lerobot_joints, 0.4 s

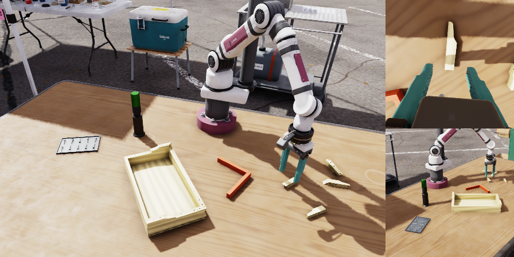R joints -46 41 98 -12 47 -105, 294 306 57, 1 1 -100, 65 76 1, 48. Camera 1044 201 688, -79 -23 -56, -29 96 2
{"j1.pos": -46.2, "j2.pos": 41.4, "j3.pos": 98.5, "j4.pos": -12.2, "j5.pos": 46.6, "j6.pos": -104.8, "grip.pos": 60}

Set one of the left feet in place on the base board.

{"j1.pos": -46.2, "j2.pos": 42.5, "j3.pos": 98.6, "j4.pos": -11.8, "j5.pos": 45.2, "j6.pos": -104.7, "grip.pos": 48}
